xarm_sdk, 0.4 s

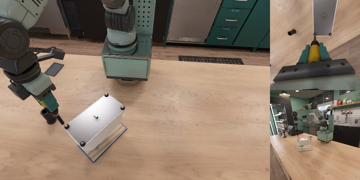R 482 -178 359, 0 0 -100, 45 89 0, 32. Camera 726 97 756, -62 -5 -78, -8 100 1
arm.set_servo_cartesian([482.0, -178.4, 359.0, -179.9, 0.1, 153.4])
arm.set_gripper_position(289)

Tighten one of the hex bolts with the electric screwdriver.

arm.set_servo_cartesian([476.9, -176.1, 343.6, -179.9, 0.1, 153.5])
arm.set_gripper_position(0)
